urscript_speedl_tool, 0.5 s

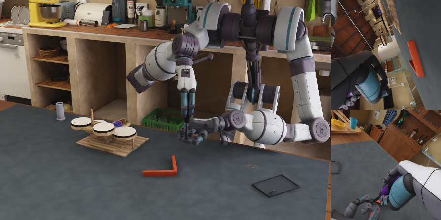R 87 536 1350, 0 100 0, -11 0 -99, 24, tips 22 36 153, 33 80 154, 9 82 154. L 82 659 1343, -43 13 -89, 89 20 -40, 0, tips 24 -50 133, 28 -65 135, 9 -55 82. Base. Camera 1547, 0 37 93, 100 0 0

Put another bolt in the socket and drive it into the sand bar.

speedl(in_tool([-0.001, -0.002, -0.015, 0.00, 0.00, 0.00]), a=5) # right
rq_move(235) # right
set_thumb([0.000, 0.000, 0.000]) # right
set_index([0.000, 0.000, 0.000]) # right
set_middle([0.000, 0.000, 0.000]) # right
speedl(in_tool([0.000, 0.000, 0.000, 0.00, 0.00, 0.00]), a=5) # left
rq_move(255) # left
set_thumb([0.000, 0.000, 0.000]) # left
set_index([0.000, 0.000, 0.000]) # left
set_middle([0.000, 0.000, 0.000]) # left
set_base([0.000, 0.000, 0.000])
